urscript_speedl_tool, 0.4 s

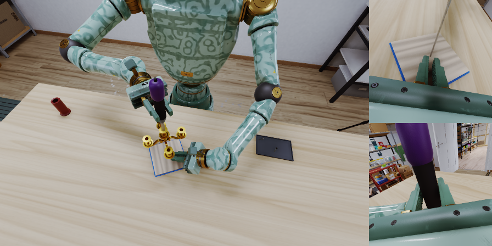R -57 386 298, 53 -1 -85, -85 -1 -53, 29. L -39 669 301, -83 48 27, 31 0 95, 9. Base. Camera 690, 0 82 57, 100 0 0

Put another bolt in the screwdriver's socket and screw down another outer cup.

speedl(in_tool([0.017, 0.001, 0.000, 0.00, 0.00, 0.00]), a=5) # right
rq_move(252) # right
speedl(in_tool([0.000, 0.000, 0.000, 0.00, 0.00, 0.00]), a=5) # left
rq_move(233) # left
set_base([0.000, 0.000, 0.000])
